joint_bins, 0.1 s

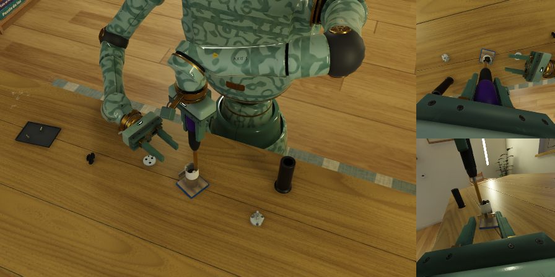R joints 13 40 -28 108 -77 43 -93, 443 -96 78, 34 93 -14, 94 -34 0, 44. L joints 118 11 -103 94 135 -95 82, 464 -3 221, 0 0 -100, -44 -90 0, 35. Torso joints 266. Base. Camera 1075 285 989, -60 -25 -76, -37 93 -1

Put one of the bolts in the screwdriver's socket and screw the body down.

128 128 128 128 128 128 128 102 128 128 128 128 128 128 128 1 128 128 128 128
